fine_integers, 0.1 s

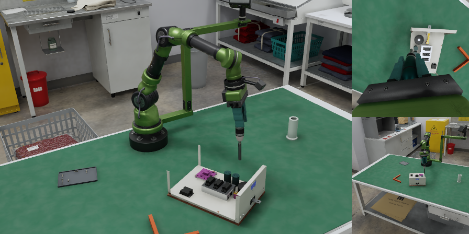R 455 157 266, 14 12 -98, 65 -76 0, 30. Camera 1417 -569 905, -79 40 -46, 47 88 -4
45473,15665,26628,-28790,-10633,-2626,3007

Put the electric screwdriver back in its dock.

43177,20470,26722,-28222,-11400,-2900,36
